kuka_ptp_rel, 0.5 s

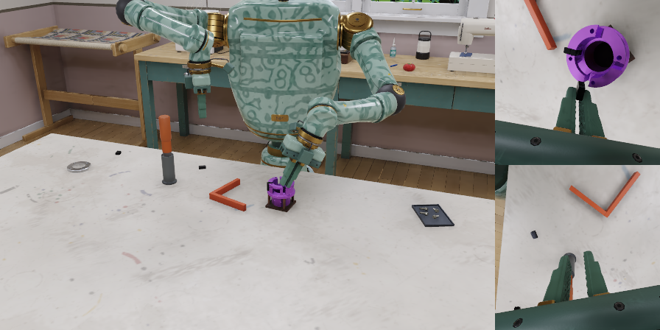R joints 124 45 -116 117 -104 89 -69, 435 -199 241, 1 1 -100, 95 32 1, 18. L joints 64 24 -60 81 93 -86 89, 572 65 97, 15 -42 -89, -28 85 -45, 6. Torso joints 303. Base. Camera 1846 183 705, -90 -16 -40, -17 99 -1

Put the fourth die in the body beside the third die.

L: PTP_REL {A1 -0.99, A2 -0.26, A3 0.02, A4 -1.07, A5 -1.00, A6 1.27, A7 -1.53}
L: GRIP(0.0)
